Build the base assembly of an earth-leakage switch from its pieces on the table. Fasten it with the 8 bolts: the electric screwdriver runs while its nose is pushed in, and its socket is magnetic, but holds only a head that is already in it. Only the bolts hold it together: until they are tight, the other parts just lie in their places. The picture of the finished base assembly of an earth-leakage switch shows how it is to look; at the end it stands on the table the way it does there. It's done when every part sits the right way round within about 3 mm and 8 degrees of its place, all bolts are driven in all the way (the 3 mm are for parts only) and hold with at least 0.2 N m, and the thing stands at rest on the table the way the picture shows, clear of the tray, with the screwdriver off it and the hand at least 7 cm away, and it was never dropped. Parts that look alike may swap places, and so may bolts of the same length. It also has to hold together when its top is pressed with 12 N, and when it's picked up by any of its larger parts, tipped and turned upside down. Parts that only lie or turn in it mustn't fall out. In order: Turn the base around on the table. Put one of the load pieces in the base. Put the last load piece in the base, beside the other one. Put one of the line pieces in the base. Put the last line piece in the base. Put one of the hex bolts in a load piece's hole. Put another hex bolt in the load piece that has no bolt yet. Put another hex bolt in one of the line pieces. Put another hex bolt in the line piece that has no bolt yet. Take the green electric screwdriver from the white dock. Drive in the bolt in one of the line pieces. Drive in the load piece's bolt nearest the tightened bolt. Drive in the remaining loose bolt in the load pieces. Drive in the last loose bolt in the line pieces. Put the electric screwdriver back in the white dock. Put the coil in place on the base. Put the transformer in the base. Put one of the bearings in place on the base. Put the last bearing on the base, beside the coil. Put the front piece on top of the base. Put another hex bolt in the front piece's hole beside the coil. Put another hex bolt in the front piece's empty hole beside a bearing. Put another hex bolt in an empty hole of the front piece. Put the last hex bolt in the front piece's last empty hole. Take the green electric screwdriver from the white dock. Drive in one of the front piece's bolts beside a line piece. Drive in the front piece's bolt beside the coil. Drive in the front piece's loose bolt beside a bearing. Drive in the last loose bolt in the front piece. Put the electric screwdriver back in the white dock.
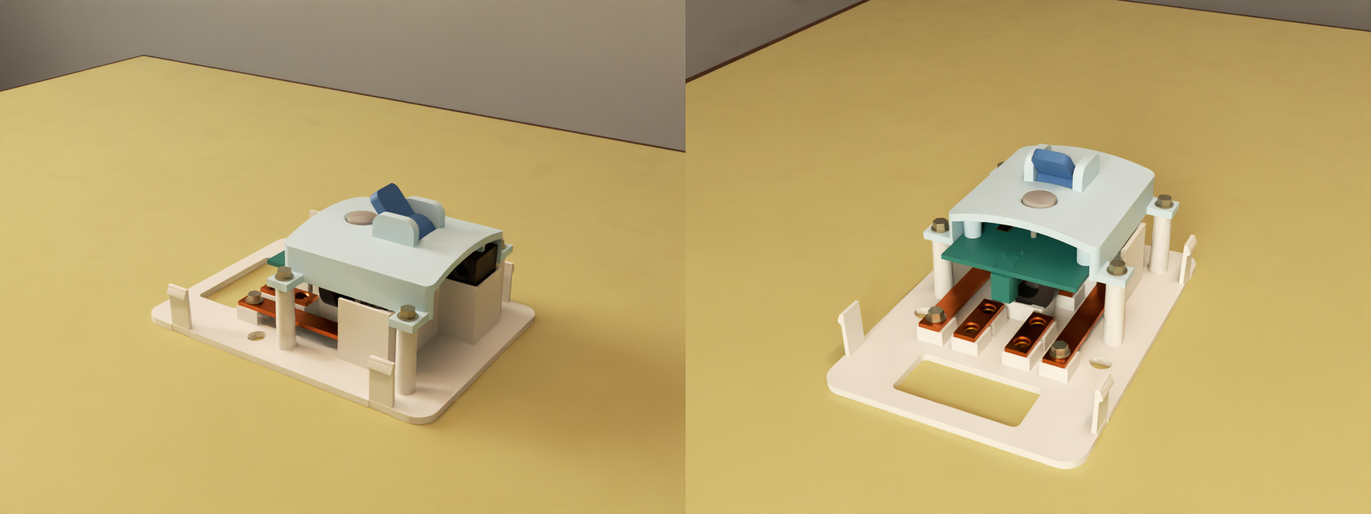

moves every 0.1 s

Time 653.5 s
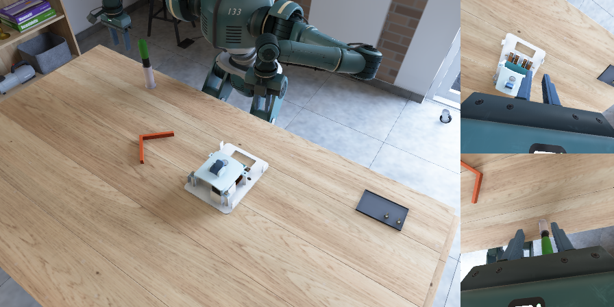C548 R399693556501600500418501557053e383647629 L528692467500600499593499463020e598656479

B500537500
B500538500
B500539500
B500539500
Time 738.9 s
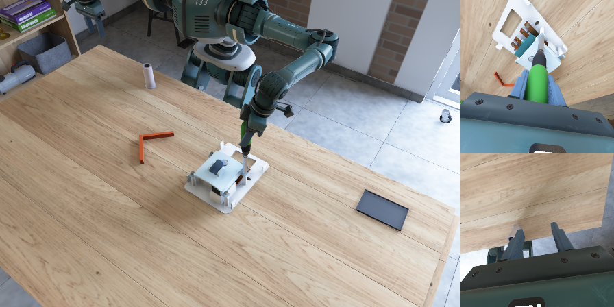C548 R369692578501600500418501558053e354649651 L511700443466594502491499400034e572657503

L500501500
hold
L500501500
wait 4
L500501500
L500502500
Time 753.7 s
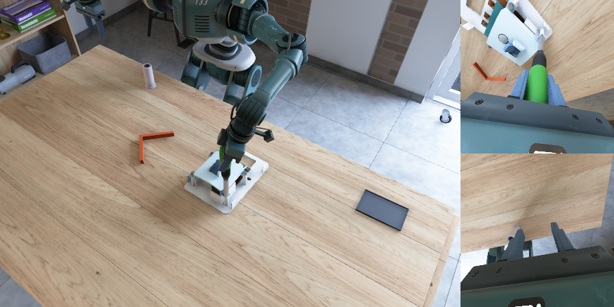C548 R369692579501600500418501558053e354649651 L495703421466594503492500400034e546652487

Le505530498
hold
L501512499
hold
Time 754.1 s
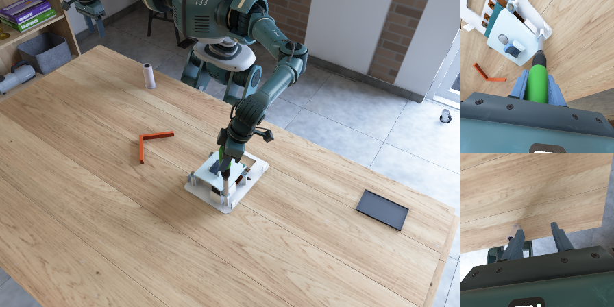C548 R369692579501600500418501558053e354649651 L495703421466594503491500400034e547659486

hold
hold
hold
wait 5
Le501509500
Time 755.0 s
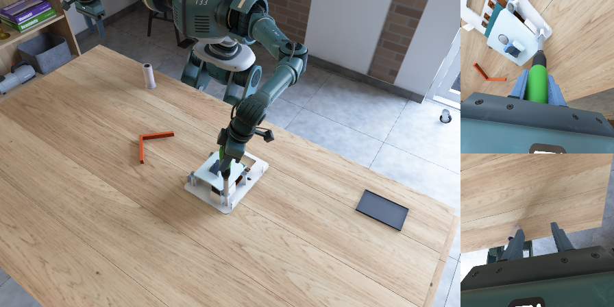C548 R369692579501600500418501558053e354649651 L495703421466594503491500400034e547659486

hold
hold
L500511500
L500510500
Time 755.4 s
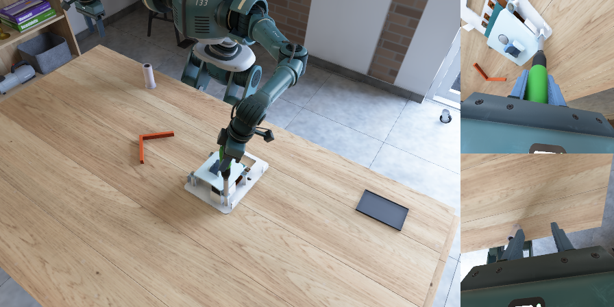C548 R369692579501600500418501558053e354649651 L495703421466594502491499400034e547660486

L500507500
L500503500
L499498500
L499491500
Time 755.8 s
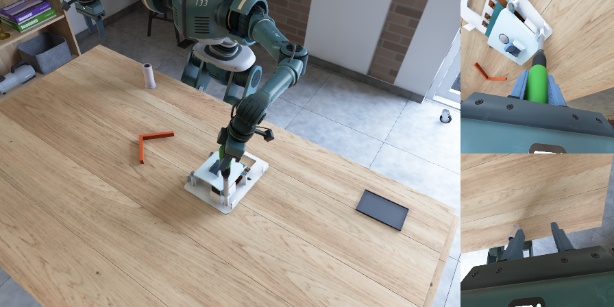C548 R369692578501600500418501558053e354649651 L495702421466594503491500400034e547660486

L497483502
L494473505
L488466510
L482465513
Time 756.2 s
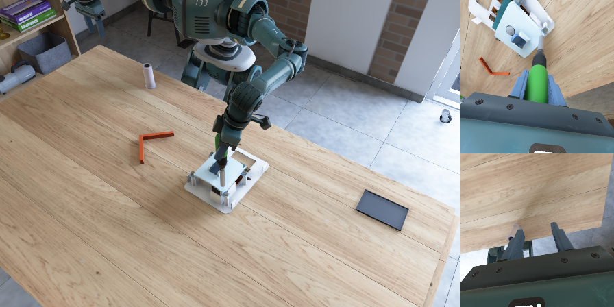C548 R369692578501600500418501558053e354649651 L492691424466594503491500400034e546656486

L477470517
L471476522
L467487525
L466498526
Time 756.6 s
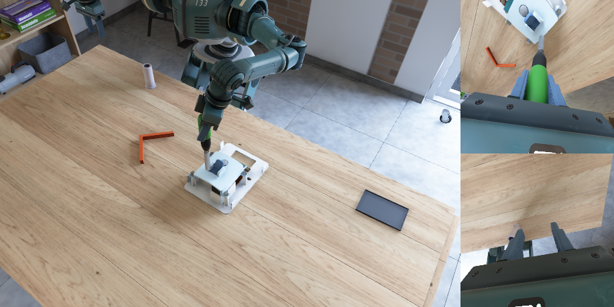C548 R368692578501600500418501558053e354649651 L479683433466594503491500400034e545653486

L469510523
L473518520
L480522515501500501500
L487521510
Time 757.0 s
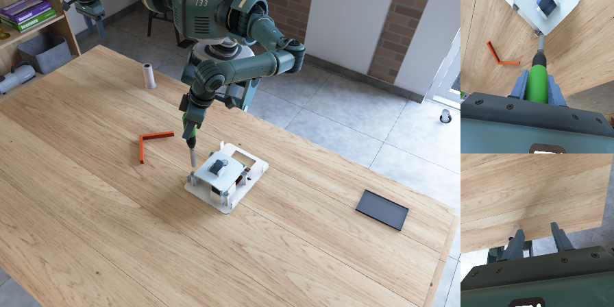C548 R368692578501600500418501558053e354649651 L469691440465594504491501400034e544655486

L494515505
L498509502
hold
L500500500
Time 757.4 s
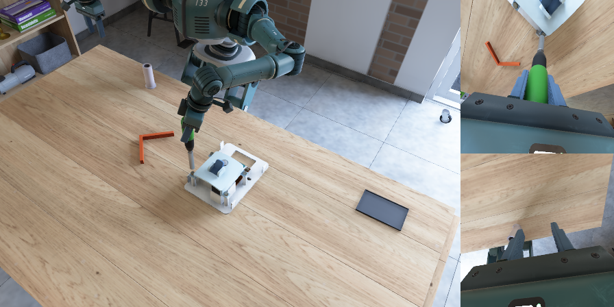C548 R369692578501600500418501558053e354649651 L468694441465594504491501400034e544657486

hold
hold
L500499500
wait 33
L500502500
L500505499
L500508498
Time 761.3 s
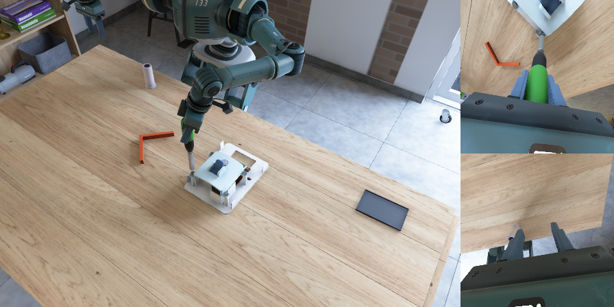C548 R369692578501600500418501558053e354649651 L467695441465594504491501400034e544657486

L501509498e501500500
L501508499
L500506500
L500504500
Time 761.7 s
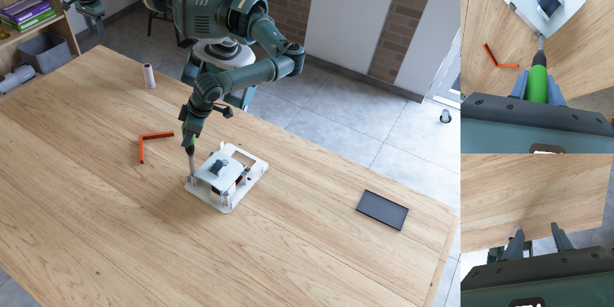C548 R369692578501600500418501558053e354649651 L468699440465594504491501400034e545658486

L500504500
L500505500
hold
L500504500
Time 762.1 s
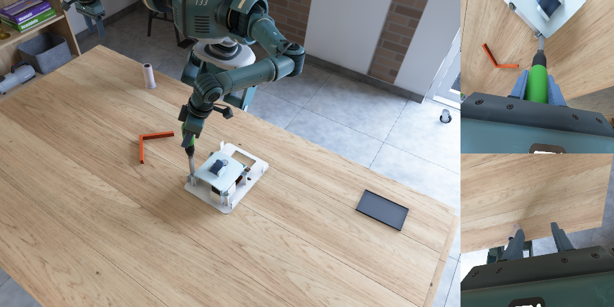C548 R369692578501600500418501558053e354649651 L468699440465594503491500400034e545658486

L500504500500500500500
hold
hold
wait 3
L500501500
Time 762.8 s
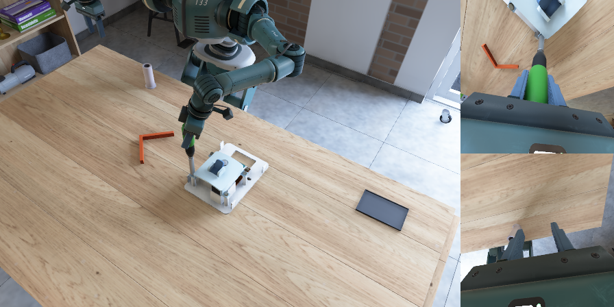C548 R369692578501600500418501558053e354649651 L468700440465594504491500400034e545658486

L500504500
L500506500
L500508500
L500509499
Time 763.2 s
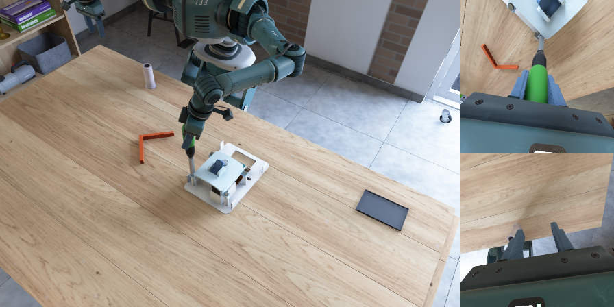C548 R369692579501600500418501558053e354649651 L468701441465594503491500400034e545659486

L500509499
L500510499
L500511500
L501512500
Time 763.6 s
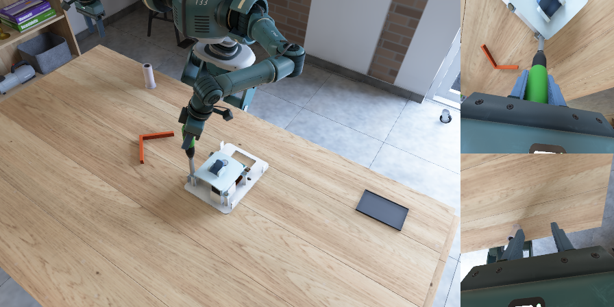C548 R369692579501600500418501558053e354649651 L468702441465594503491500400034e545659486

hold
L500512499
hold
hold
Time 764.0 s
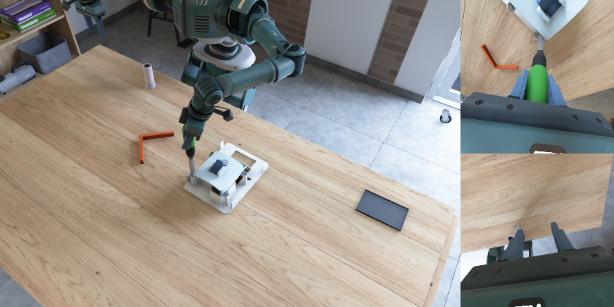C548 R369693579501600500418501558053e354649651 L468702441465593503491500400034e545659486

L500512499
hold
L500512499
L500513499
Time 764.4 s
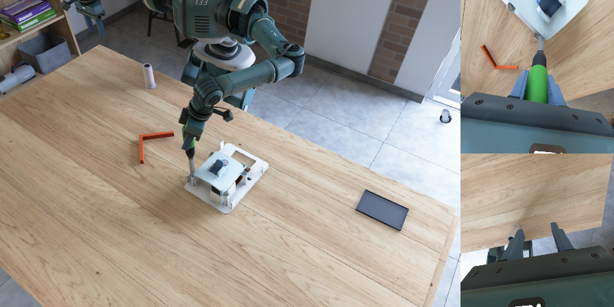C548 R369692579501600500418501558053e354649651 L468702441465594503491500400034e545659486

hold
hold
hold
L500512499
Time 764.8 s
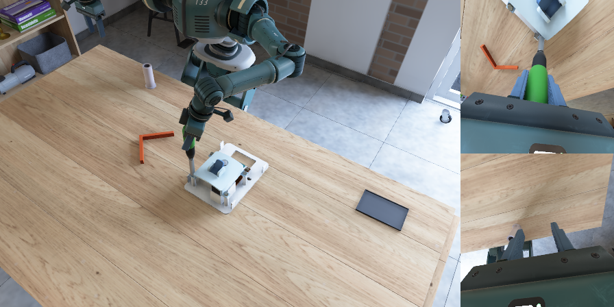C548 R369692579501600500418501558053e354649651 L468702440464593503491500400034e545659486

hold
L500512500
L500513500
hold
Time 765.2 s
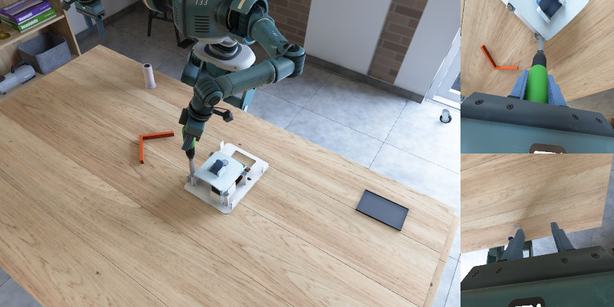C548 R369692579501600500418501558053e354649651 L468703441465594503491500400034e545659486

L500513499
hold
hold
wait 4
L500512499
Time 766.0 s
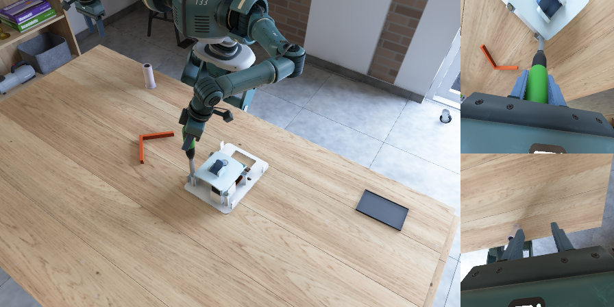C548 R369692579501600500418501558053e354649651 L468703441465594503491500400034e545659486

L500510499
L500507499
L500503499
L501496500
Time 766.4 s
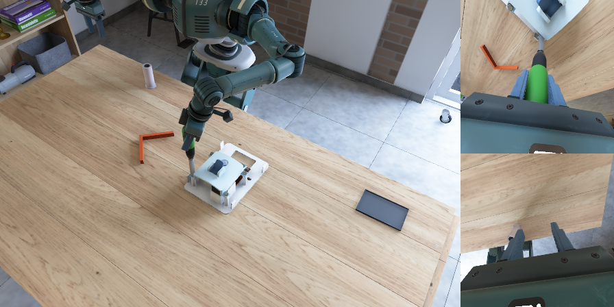C548 R369692578501600500418501558053e354649651 L468702440465594504491500400034e545659486

L501488501
L503479503
L505466507
L509463514
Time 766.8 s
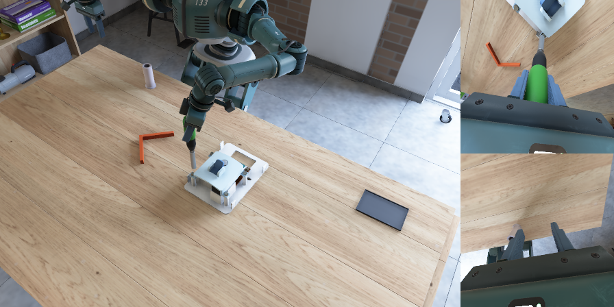C548 R369692578501600500418501558053e354649651 L469692443465594503491500400034e546657486

L514466520
L519475526
L522487531
L521502531
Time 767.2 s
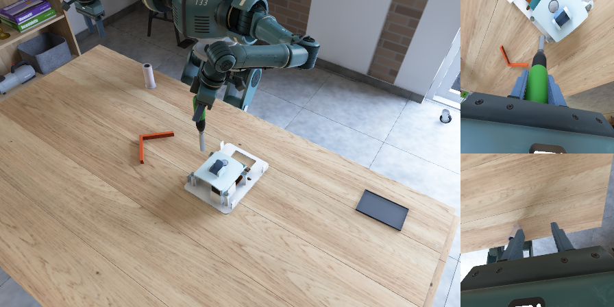C548 R369692578501600500418501558053e354649651 L477684454465594503491500400034e555655490

L519515527
L514521520
L510521514
L505516508500500499500
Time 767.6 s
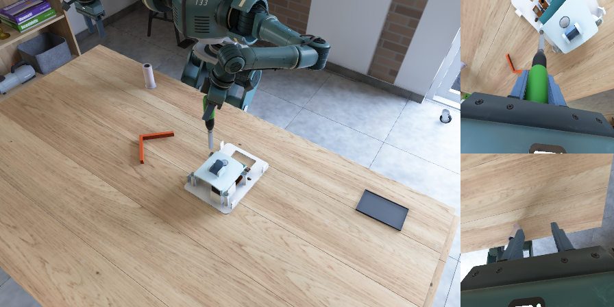C548 R369692578501600500418501558053e354649651 L483692462465594503491500400034e565659496

L502510503
L501504501
hold
hold
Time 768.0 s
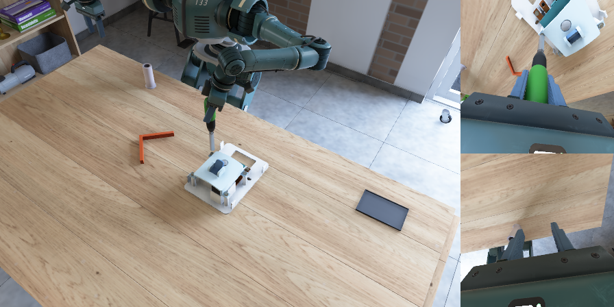C548 R369692578501600500418501558053e354649651 L483694462466594503491500400034e566660496

hold
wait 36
L500502500
L499505500
L499508500
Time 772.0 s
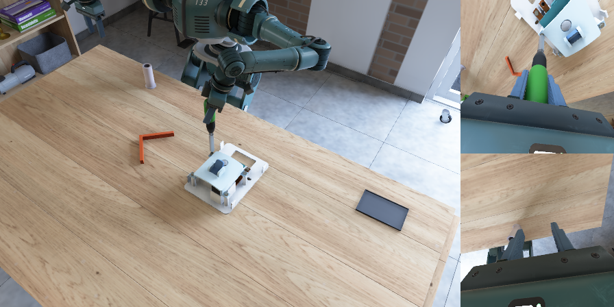C548 R369692578501600500418501558053e354649651 L483696462465594503491500400034e566660496

L499509500
L500508500
L500506500
L500504500
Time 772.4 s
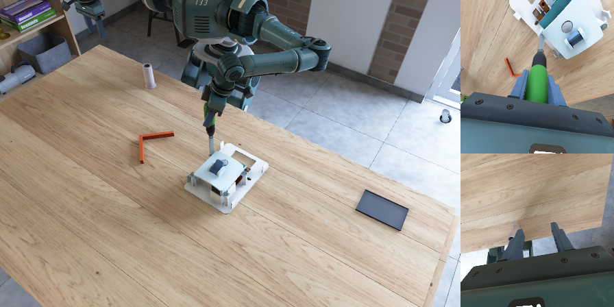C548 R369692578501600500418501558053e354649651 L482699462465594503491500400034e566661497

L500504500
L500505500
L500505500
hold
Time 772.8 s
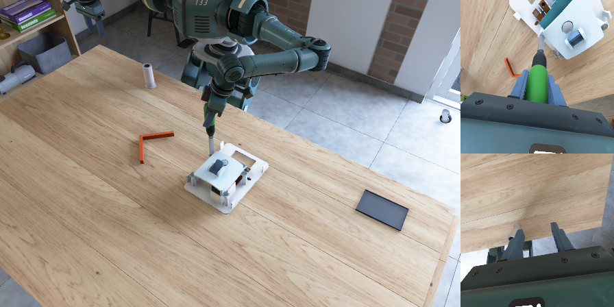C548 R369692578501600500418501558053e354649651 L482699462465594503491500400034e566661497

L500504500
hold
hold
hold
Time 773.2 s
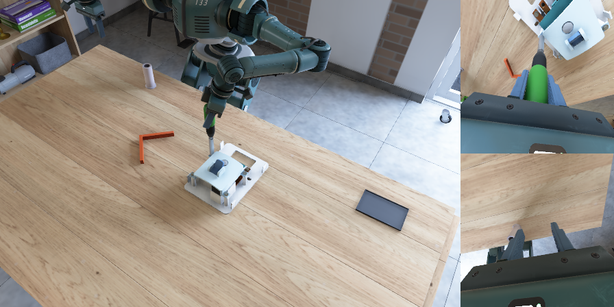C548 R369693578501600500418501558053e354649651 L482700462466594503491500400034e566661497

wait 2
L500501500
L500503500
L500506500
L500508500
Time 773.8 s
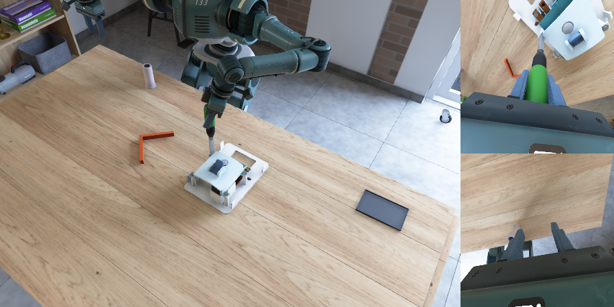C548 R369692578501600500418501558053e354649651 L482701462466594503491500400034e566662497

L500508500
L500508500
L500509499
L500509499
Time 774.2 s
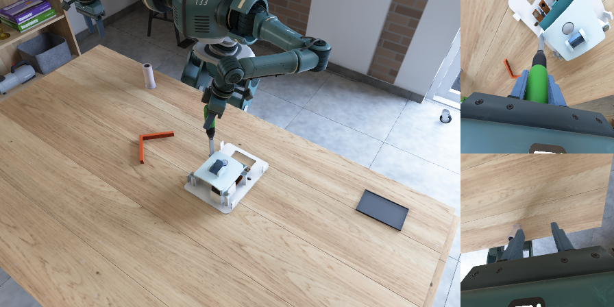C548 R369692579501600500418501558053e354649651 L482702462466594503491500400034e566662497

L500510499
L500510500
hold
L500510500
